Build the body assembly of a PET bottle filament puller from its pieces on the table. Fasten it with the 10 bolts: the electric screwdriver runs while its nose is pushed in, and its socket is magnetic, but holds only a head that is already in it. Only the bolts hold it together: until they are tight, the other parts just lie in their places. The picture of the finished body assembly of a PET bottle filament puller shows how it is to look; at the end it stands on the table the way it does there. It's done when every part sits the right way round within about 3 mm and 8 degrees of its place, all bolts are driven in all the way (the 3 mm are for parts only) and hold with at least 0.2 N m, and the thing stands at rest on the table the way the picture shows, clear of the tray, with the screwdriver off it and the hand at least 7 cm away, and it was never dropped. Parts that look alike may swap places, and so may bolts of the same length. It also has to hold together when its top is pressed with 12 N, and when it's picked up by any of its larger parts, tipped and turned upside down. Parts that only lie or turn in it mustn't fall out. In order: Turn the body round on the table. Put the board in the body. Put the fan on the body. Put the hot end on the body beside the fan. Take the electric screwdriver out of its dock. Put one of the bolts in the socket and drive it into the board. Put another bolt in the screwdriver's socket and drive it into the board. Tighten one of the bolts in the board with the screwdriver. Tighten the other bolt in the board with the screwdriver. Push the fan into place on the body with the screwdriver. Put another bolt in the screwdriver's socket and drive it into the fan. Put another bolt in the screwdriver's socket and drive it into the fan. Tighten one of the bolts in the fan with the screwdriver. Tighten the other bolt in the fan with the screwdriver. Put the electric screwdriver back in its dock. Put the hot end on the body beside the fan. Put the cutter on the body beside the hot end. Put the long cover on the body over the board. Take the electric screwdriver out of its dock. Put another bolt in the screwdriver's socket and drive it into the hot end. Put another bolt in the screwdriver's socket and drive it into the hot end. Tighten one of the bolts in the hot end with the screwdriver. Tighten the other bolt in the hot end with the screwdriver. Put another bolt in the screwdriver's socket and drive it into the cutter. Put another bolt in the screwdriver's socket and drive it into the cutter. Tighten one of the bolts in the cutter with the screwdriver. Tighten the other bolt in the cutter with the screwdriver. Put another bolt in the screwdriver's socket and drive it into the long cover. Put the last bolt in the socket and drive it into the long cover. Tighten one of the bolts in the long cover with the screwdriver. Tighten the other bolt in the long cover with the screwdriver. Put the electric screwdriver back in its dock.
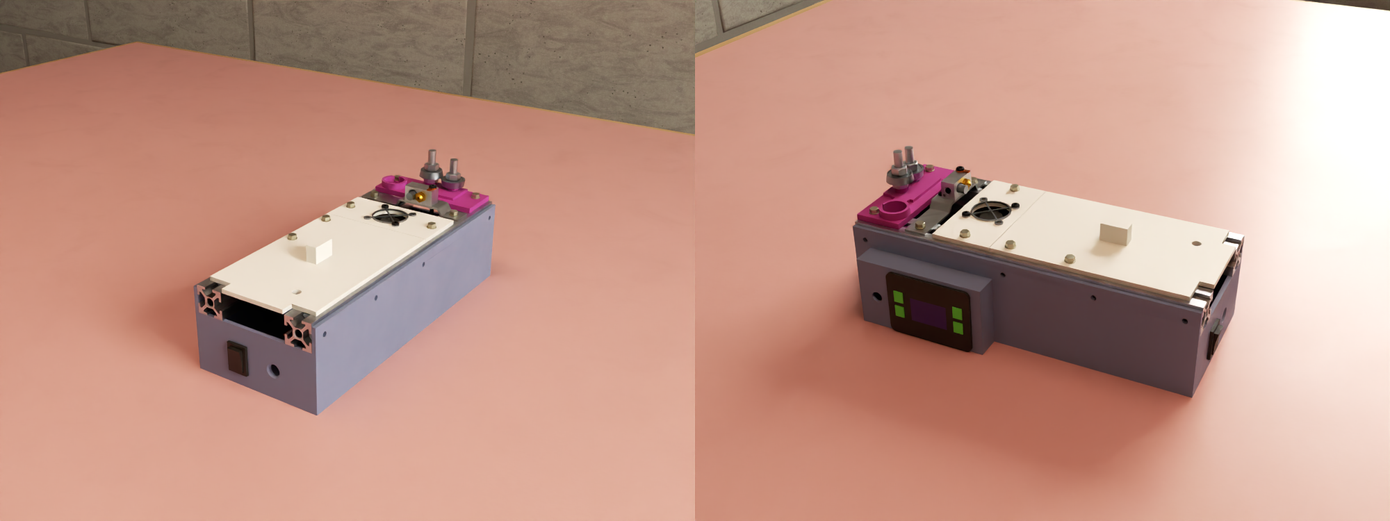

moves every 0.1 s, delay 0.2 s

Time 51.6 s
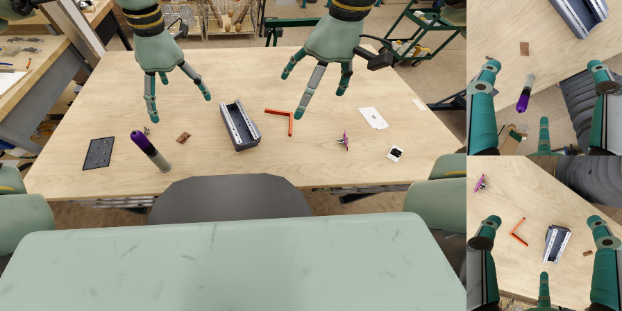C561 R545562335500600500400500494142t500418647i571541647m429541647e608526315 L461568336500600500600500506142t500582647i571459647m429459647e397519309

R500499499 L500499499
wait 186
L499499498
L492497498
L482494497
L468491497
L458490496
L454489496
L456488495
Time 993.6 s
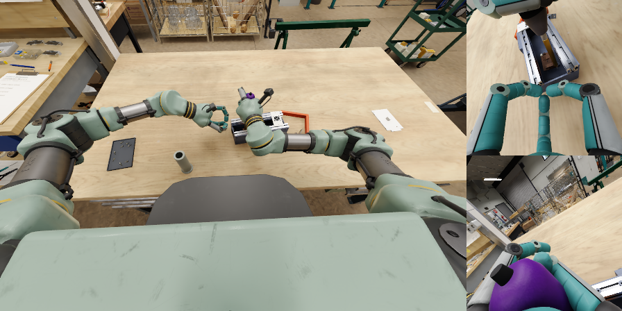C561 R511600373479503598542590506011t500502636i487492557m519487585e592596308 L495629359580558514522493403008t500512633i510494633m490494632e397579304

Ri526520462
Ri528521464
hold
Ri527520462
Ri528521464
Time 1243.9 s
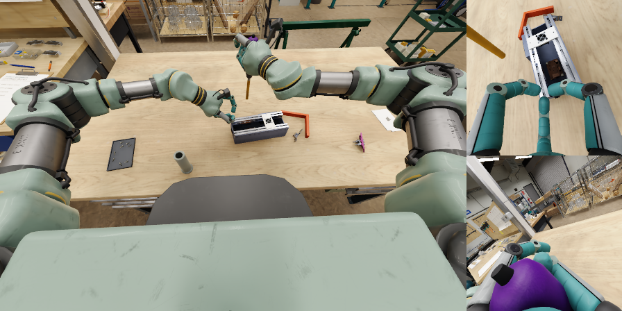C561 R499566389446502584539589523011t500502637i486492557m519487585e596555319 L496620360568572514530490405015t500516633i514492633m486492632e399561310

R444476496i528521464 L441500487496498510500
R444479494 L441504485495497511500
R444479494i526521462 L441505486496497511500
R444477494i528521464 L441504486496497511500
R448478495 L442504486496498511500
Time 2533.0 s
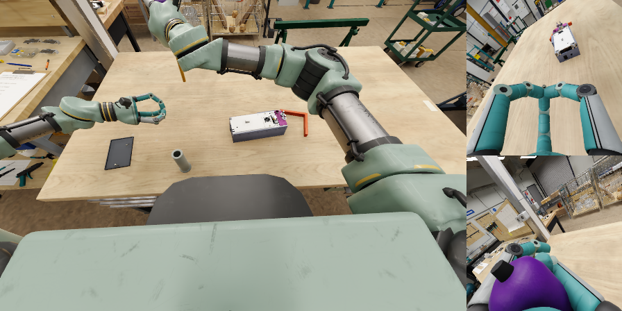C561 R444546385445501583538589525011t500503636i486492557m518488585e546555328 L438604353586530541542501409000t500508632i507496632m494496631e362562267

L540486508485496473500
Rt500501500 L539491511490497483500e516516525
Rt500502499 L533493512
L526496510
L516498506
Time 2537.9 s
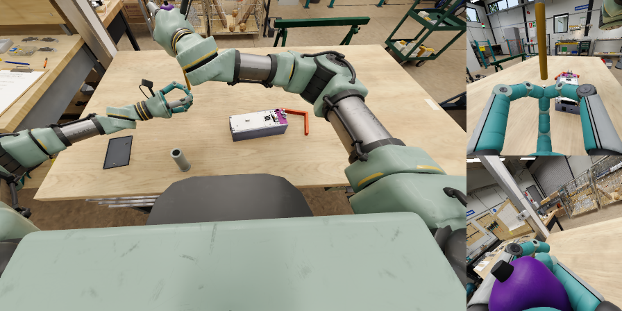C561 R451546374446501584539589524011t500502636i486492557m518488585e552558328 L462594360589499545540455420000t500508632i507496632m494496631e370572279

Rt500501500
hold
hold
Rt500503498
Rt500503499
Rt500502499
Rt500502499
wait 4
Rt500502498
hold
hold
Rt500502499
hold
hold
hold
Rt500502500
Rt500501500
Rt500501500
Rt500502499i525520463
hold
hold
hold
Rt500502498
hold
Rt500503498
Rt500501501
hold
hold
Rt500502498
Rt500502499
hold
Rt500502499
hold
hold
hold
Rt500503498
hold
Rt500501500
hold
hold
Rt500503498
Rt500503498
hold
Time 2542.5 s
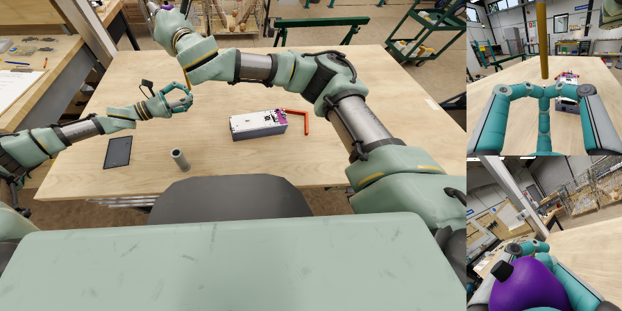C561 R451546374446501584539589524011t500502636i486492557m518488585e552557328 L462594360589499545540455420000t500508632i507496632m494496631e370572279

hold
Rt500503498
Rt500501500
hold
hold
Rt500503498
Rt500503498
hold
hold
hold
Rt500503498
hold
hold
Rt500502499
hold
hold
Rt500501500
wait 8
Rt500502498
hold
hold
Rt500500501
hold
Rt500501501
Rt500503498
Rt500503499
hold
Rt500502499
hold
hold
Rt500503498
hold
Rt500503498
Rt500501500
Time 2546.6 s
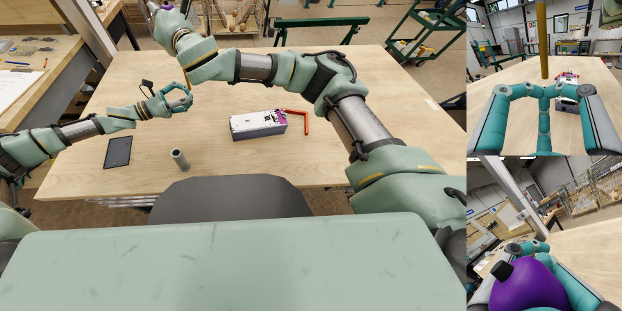C561 R451546374446501584539589524010t500502635i486492557m518488585e552557328 L462594360589499545540455420000t500508632i507496632m494496631e370572279

hold
hold
Rt500503498
Rt500503498
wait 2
Rt500503498
hold
R500501499
R500505499
R500506499
hold
R501500499t500502500
Rt500501500
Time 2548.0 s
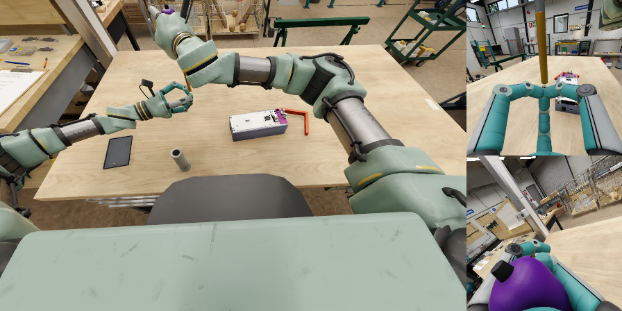C561 R451548374446501584539589524011t500502634i486492557m518488585e552559328 L462594360589499545540455420000t500508632i507496632m494496631e370572279

Rt500501501
Rt500501500
Rt500501500
Rt500501500
hold
Rt500501499
hold
Rt500502498
Rt500503498
Rt500504497
Rt500502500
hold
hold
Rt500504497
Rt500503498
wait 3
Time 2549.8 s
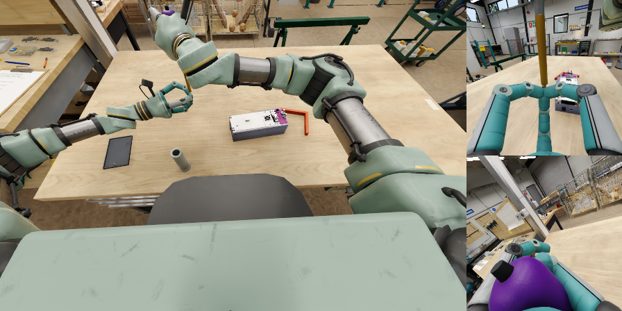C561 R450548375446501584539589524011t500502636i486492557m518488585e552559328 L462594360589499545540455420000t500508632i507496632m494496631e370572279

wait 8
R501500499
R501503500t500501499
R500505500
R500504500
R500504500t500502499
R501505500
R501504500
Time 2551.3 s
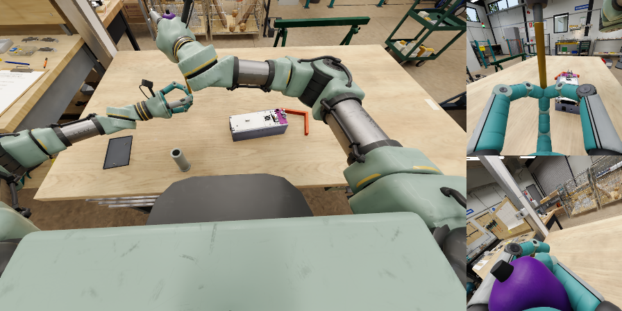C561 R450550375446501584539589524010t500501635i486492557m518488585e551560328 L462594360589499546540455420000t500508632i507495632m494496631e370572279

hold
hold
R501502499
hold
Rt500503498
R502502499
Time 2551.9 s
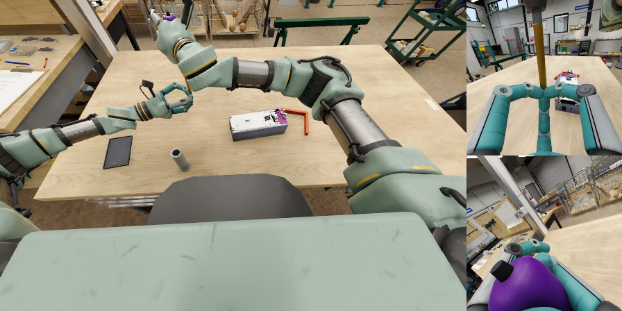C561 R450551375446502584540589523010t500501635i486492557m518488585e551560328 L462595360589499546540455420000t500507632i506495632m493496632e370573279

R502502499
Li497503497
R501502499 Li496504497m506503497
R501502499t500503499 Lt500497498i496505496m507503496
Lt500497498i495506495m508504495
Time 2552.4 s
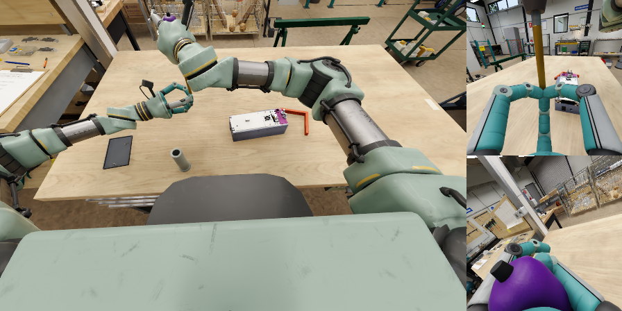C561 R450551376445502584540589524011t500502635i486492557m518488585e551560328 L462594360589499545540455420000t500507632i506494632m492496632e370573279

Rt500502500 Lt500497498m509504494
Rt500501501 Lt500499500i498506496m507501496
Ri526520463 Lt500499500i498505497m506502497
Rt500501500
hold
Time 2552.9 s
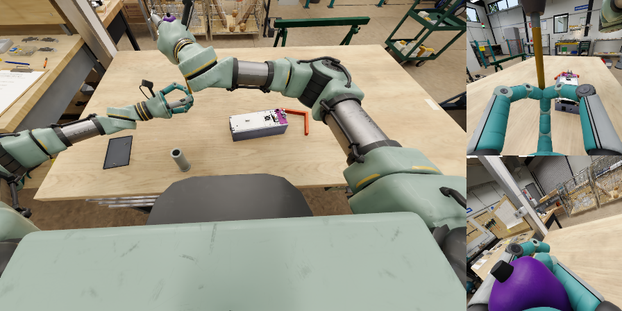C561 R450551376445502584540589524010t500501636i486492557m518488585e551561328 L462594360589499545540455420000t500506631i505494632m491497633e370573279

hold
Rt500501499
Lt500498499m506501497
Rt500502499
Rt500503498
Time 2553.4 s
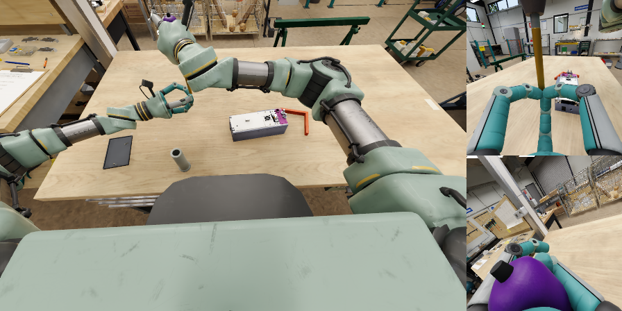C561 R450551376445502584540589524010t500500637i486492557m518488585e551561328 L462594360589499545540455420000t500507631i505492633m491498632e370573279

hold
Rt500504497
Rt500502500 Lm506501497
Rt500504498
hold
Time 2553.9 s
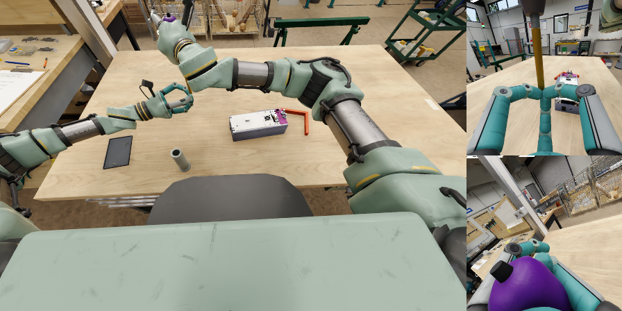C561 R450551376446502584540589524010t500501636i486492557m518488585e551561328 L462594360589499545540455420000t500507631i505492633m492498632e370573279

Rt500503498
Rt500502499
hold
Rt500501500
hold
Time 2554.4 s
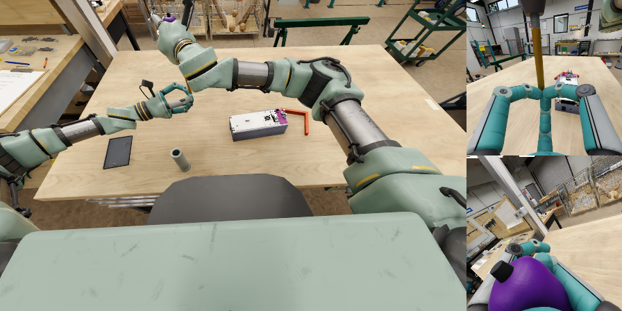C561 R450552376445502584540589524011t500502635i486492557m518488585e551561328 L462594360589499545540455420000t500507631i505492633m492498632e370573279

Rt500501500
R502500497t500501500
R502499497
R502498497
R502497497
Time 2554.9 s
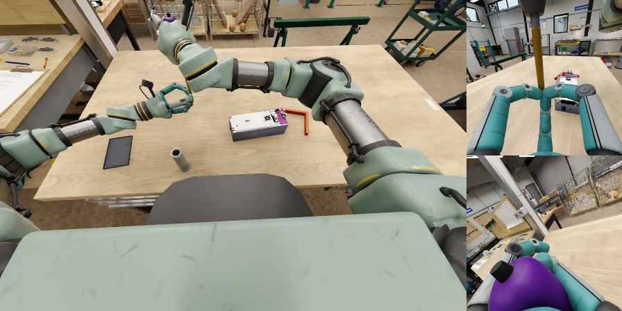C561 R450551376445502584540589524010t500500637i486492557m518488585e551561328 L462594360589499545540455420000t500507631i505492633m492498632e370573279

hold
L501498499500500500500
hold
Rt500502498
hold
Rt500503498
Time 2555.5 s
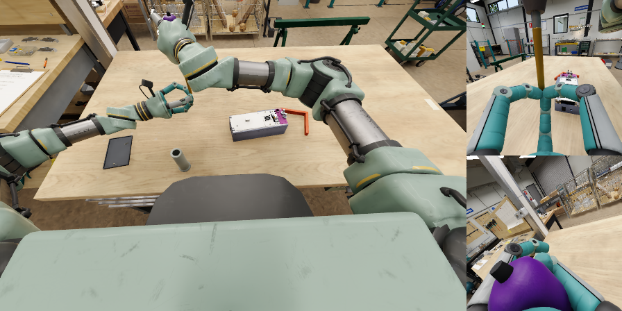C561 R450551375445501584539589525010t500500637i486492557m518488585e552561328 L462594360589499545540455420000t500507631i505493633m492498632e370573279

Rt500503498
Rt500503498
hold
hold
Rt500502499
Rt500502500
hold
Rt500502500
Rt500501500
hold
hold
Rt500502500
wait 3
Li499505497m505500498
Lt500499500i499505498m504500499
Li500505498m503499499
hold
Li500504498
Lt500499500m503499499
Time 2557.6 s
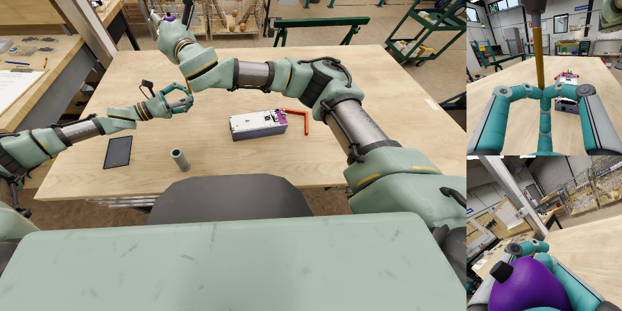C561 R450551375445501584539589525010t500500637i486492557m518488585e552561328 L462594360589499545540455420001t500507632i505493633m492497633e370573279

Rt500503498
Lt500500501i501504499
hold
Rt500502499
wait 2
R501497498
R501495498
R501491498
R502488498
R502485498 Lm502500499
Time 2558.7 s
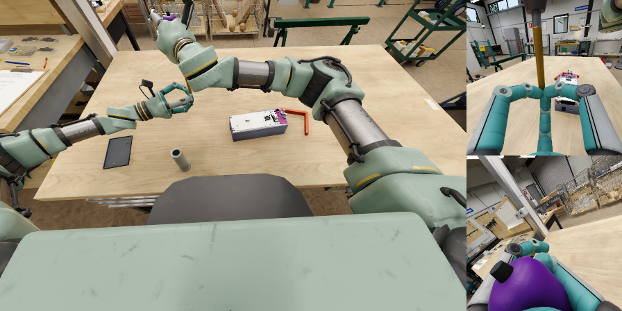C561 R450550375445501584539589525010t500500637i486492557m518488585e552560328 L462594360589498545540455420001t500507633i506494633m492497633e370572279

R502484498 Lt500499499m502500499
R501487499 Li499501499
hold
hold
R502499498 L501498499
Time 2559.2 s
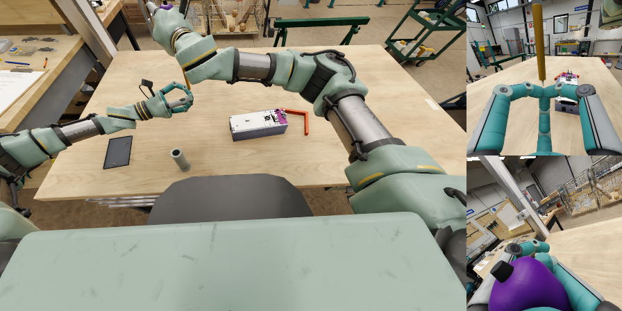C561 R450546375445501584539589524010t500501637i486492557m518488585e551557328 L462594360589498545540455420000t500507633i507495633m492496633e370572279

hold
hold
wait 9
R501496499
R501494499
R502494499
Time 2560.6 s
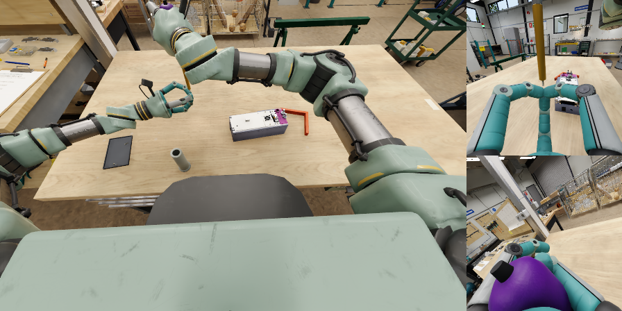C561 R450546375446501584539589524010t500501637i486492557m518488585e551557328 L462594360589499545540455420000t500507632i507495633m492496633e370572279

hold
hold
hold
hold
hold
hold
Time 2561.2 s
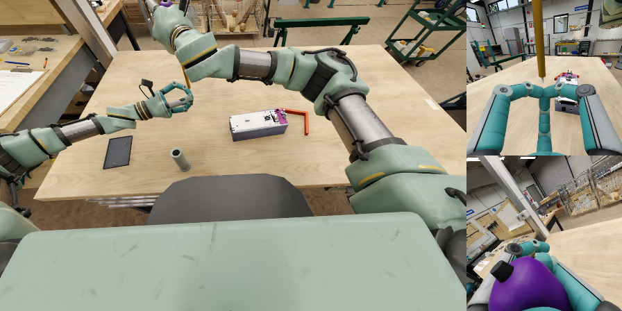C561 R450545375446501584539589524010t500501637i486492557m518488585e552556328 L462594360589499545540455420000t500507632i507495633m492496633e370572279

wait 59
R504498499
R512497498
R524497498
R537497496499500500500
R548498497 L505499499500500501500
R555500497 L513501500501501503500t500501500i500501500
R558504498 L523504502501502507500t500503500i502500500m499499499e510493518
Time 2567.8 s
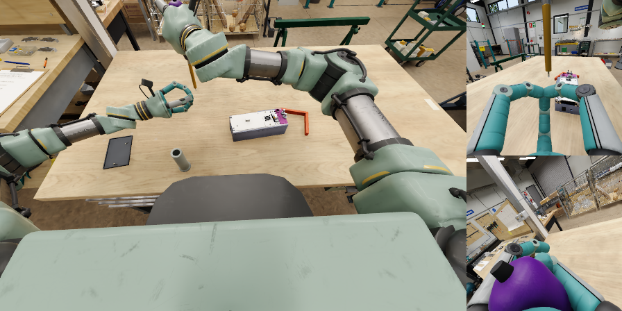C561 R457544375446501584539589524010t500501637i486492557m518488585e559557328 L463594360589499545540455420000t500507632i507495633m492496633e371572279

R558511498 L534508503502503511500t500504500i503499500m498498499e516488527
R558516497 L542510504502503514500t500504500i503498500e521483534
R557520497 L549512504503504515500e528480539
R556521497 L552513504503505517500
R555522497t500503499 L554513504503506517500
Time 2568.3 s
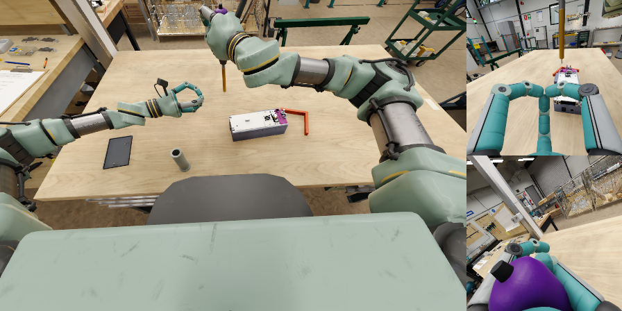C561 R483548374446501584539589524010t500501637i486492557m518488585e584559323 L473597362590508543542461418005t500511632i509495633m491495632e375569287

R555523497 L555514504503507517500
R555523498 L555514506502508517500
R555522498t500502499 L555513507502508517500e560466543
R555522497 L556514506502508516500
R556521497t500501499 L556514505503509516500
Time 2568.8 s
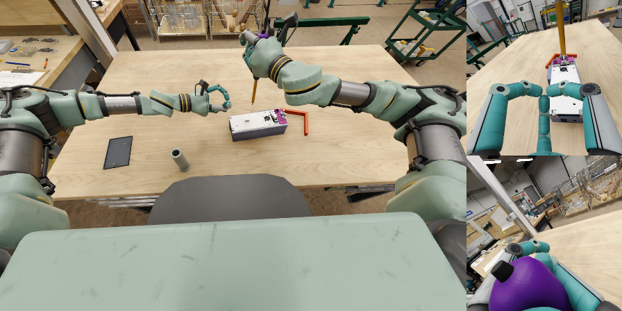C561 R510559377446501584539589524010t500501637i486492557m518488585e610565311 L500605367589530534541476412008t500512632i510494633m490494632e394559309

R554522497 L555515504502510515500
R551520498 L553512505502510514500
R542519498 L547511504502509512500
R531517498t500502499 L539509503502508511500
R516516498 L528507502501506508500
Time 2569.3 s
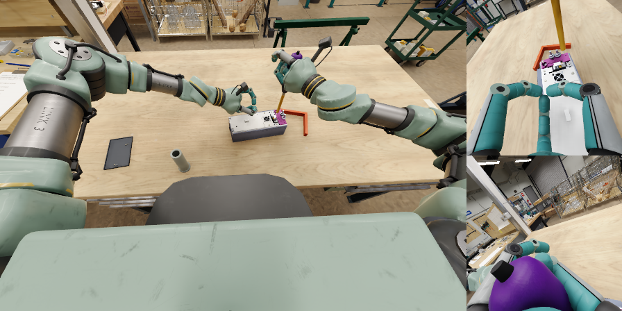C561 R535570376446501584539589524010t500501637i486492557m518488585e628568291 L525613370584550522532488406008t500512632i510494633m490494632e426545324

R505512498 L518503502501504505500
R500507498 L508502501
R499502499499500499500 L502499500500501501500
Rt500502500
R499498499
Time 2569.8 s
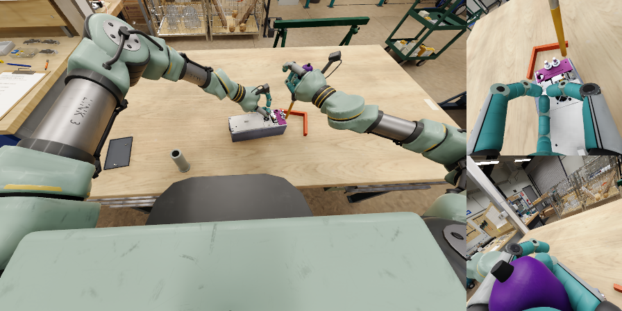C561 R543578376446501584539589524010t500501637i486492557m518488585e631571284 L537617372579559516524493403008t500512632i510494633m490494632e446540326

hold
Rt500501499
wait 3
Rt500502499
Rt500503499
hold
hold
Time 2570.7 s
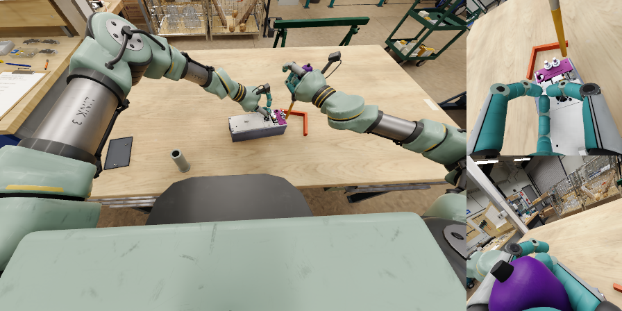C561 R543578376446501584539589524010t500501637i486492557m518488585e631571284 L537617372579559515524493403008t500512632i510494633m490494632e447540326

hold
Rt500502499
hold
hold
hold
hold
Rt500501499
hold
hold
hold
Rt500502499
hold
hold
hold
hold
hold
hold
hold
hold
hold
hold
hold
Rt500503499
hold
hold
hold
Rt500502500
Rt500501500
hold
hold
hold
hold
hold
hold
hold
Rt500502499
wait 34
R499499498
R499501498
R499503498
R499504499
R499503499
R499502498
hold
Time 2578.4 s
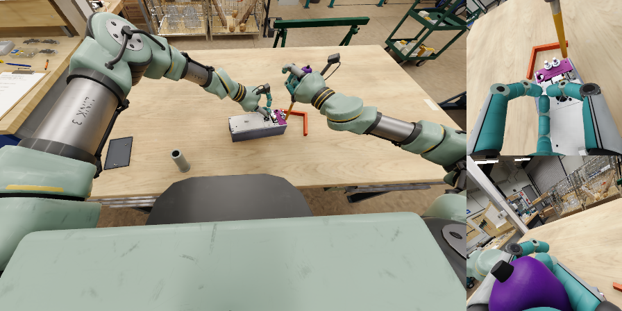C561 R543579376446501584539589524010t500500638i486492557m518488585e631571284 L537617372579559515524493403008t500512632i510494633m490494632e447540326

R499500498
hold
hold
hold
hold
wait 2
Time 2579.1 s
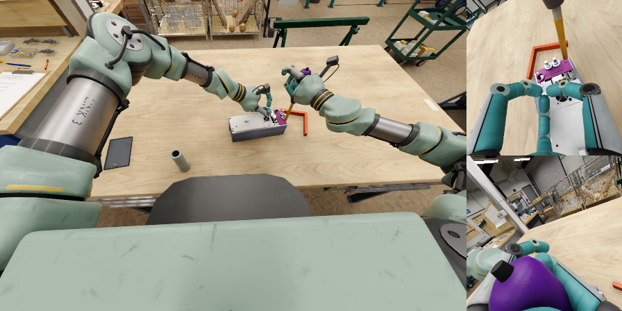C561 R543581376446501584539589524009t500500638i486492557m518488585e631572284 L537617372579559515524493403008t500512632i510494633m490494632e447540326

hold
hold
hold
hold
hold
hold
hold
hold
hold
hold
hold
hold
Ri525520463
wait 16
R499499499
R499500499
R499501499
hold
hold
R499499499
R499500498
hold
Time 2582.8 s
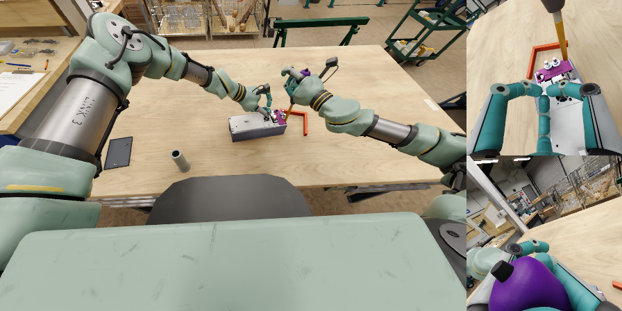C561 R543581376446501584539589524009t500500638i486492557m518488585e631573284 L537617372579559515524493403008t500512632i510494633m490494632e447540326

hold
hold
hold
hold
hold
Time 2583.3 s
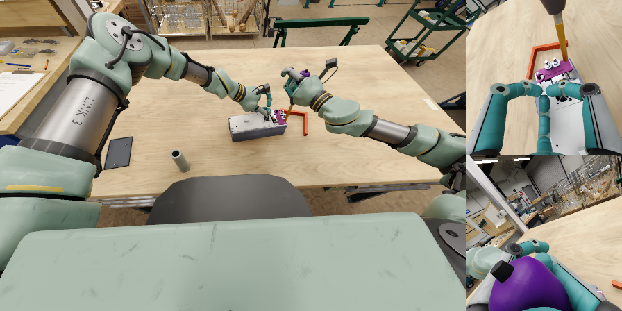C561 R543582376446501584539589524009t500500638i486492557m518488585e631573284 L537617372579559515524493403008t500512632i510494633m490494632e447540326

hold
hold
hold
hold
hold
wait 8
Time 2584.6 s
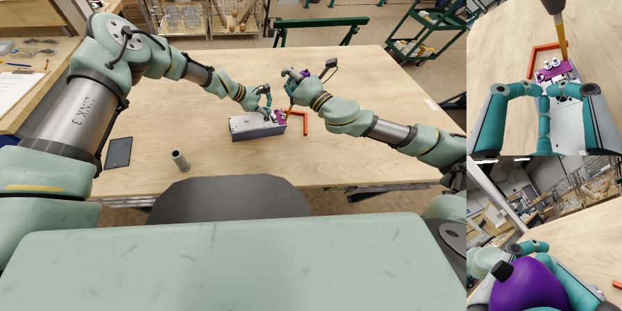C561 R543582376446501584539589524009t500500638i486492557m518488585e631573284 L537617372579559515524493403008t500512632i510494633m490494632e447540326

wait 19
R500499499
hold
R500500500
R500500499
R500500499
hold
R500499499
R500500499
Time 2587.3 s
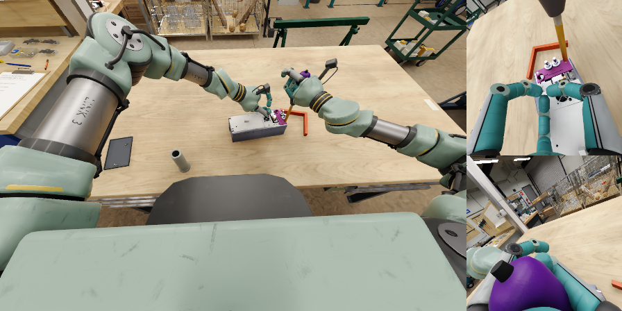C561 R544583376446501584539589524009t500500638i486492557m518488585e631574283 L537617372579559515524493403008t500512632i510494633m490494632e447540326

hold
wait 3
R499499498
hold
hold
hold
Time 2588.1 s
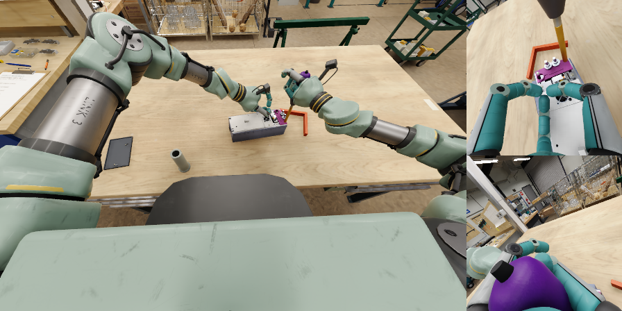C561 R544583376446502584539589524009t500500638i486492557m518488585e631574283 L537617372579559515524493403008t500512632i510494633m490494632e447540326

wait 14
Rt500502499
hold
hold
hold
hold
hold
hold
hold
hold
hold
hold
hold
Rt500501500
hold
hold
hold
hold
R499498499
R500497499i526520463
R500496498
hold
Rt500502499
R499498499
R499499499
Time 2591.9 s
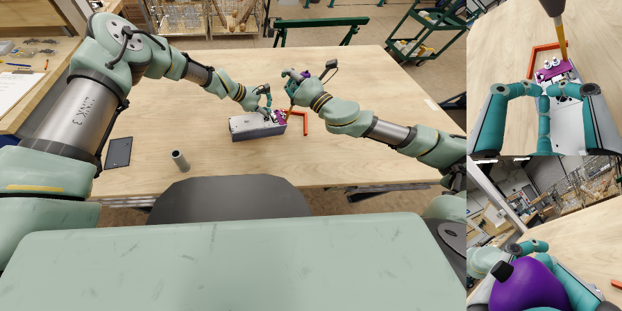C561 R544583376446501584539589524010t500499638i486492556m518488585e631574283 L537617372579559515524493403008t500512632i510494633m490494632e447540326

hold
R499499499t500502499
R499500499
hold
Rt500502498
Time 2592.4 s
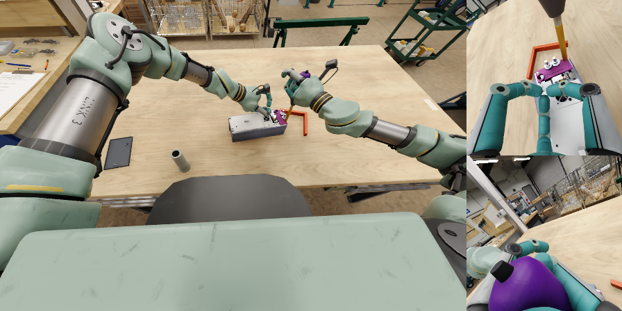C561 R544583376446502584539589524009t500500638i486492556m518488585e631574283 L537617372579559515524493403008t500512632i510494633m490494632e447540326

hold
hold
Rt500502499
Rt500503499
hold
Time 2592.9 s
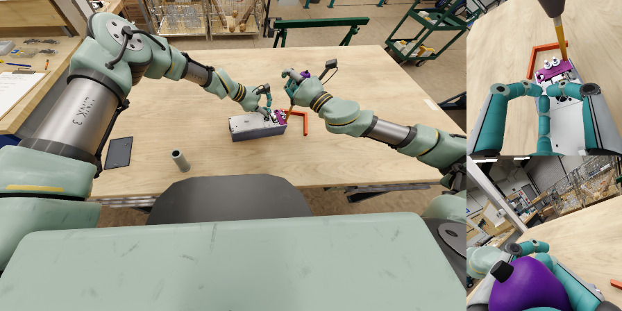C561 R544583376446502584539589523010t500500637i486492556m518488585e631573284 L537617372579559515524493403008t500512632i510494633m490494632e447540326

hold
Rt500502500
hold
Rt500501500
hold
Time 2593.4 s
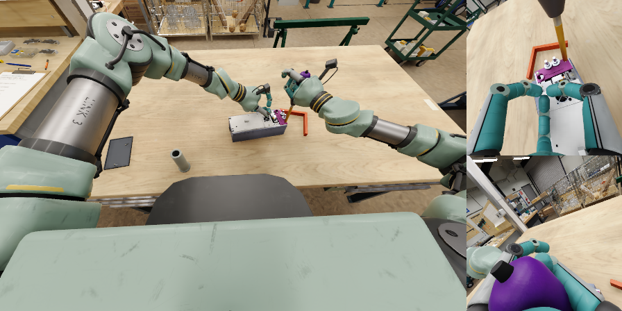C561 R544583376446502584539589523010t500501637i486492556m518488585e631573284 L537617372579559515524493403008t500512632i510494633m490494632e447540326

hold
hold
hold
hold
Rt500501499
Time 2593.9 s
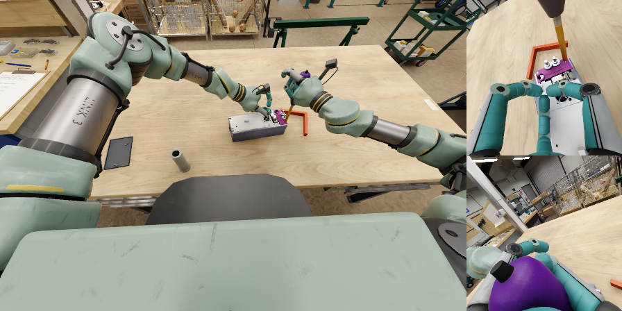C561 R544583376446502584539589523010t500500638i486492556m518488585e631573284 L537617372579559515524493403008t500512632i510494633m490494632e447540326

hold
hold
Rt500502499
hold
hold
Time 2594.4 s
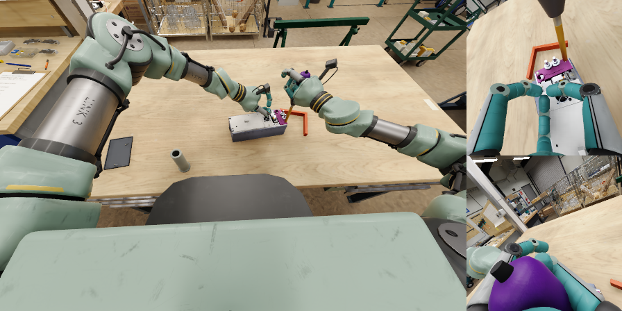C561 R544583376446502584539589523010t500499638i486492556m518488585e631573284 L537617372579559515524493403008t500512632i510494633m490494632e447540326

Rt500503499
hold
hold
Rt500502499
hold
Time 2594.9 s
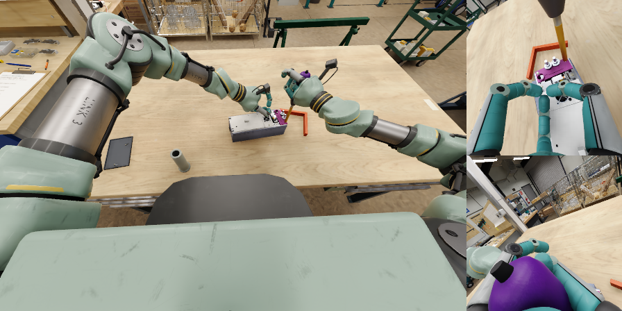C561 R544583376446502584539589523009t500500638i486492556m518488585e631573284 L537617372579559515524493403008t500512632i510494633m490494632e447540326

hold
hold
hold
hold
hold
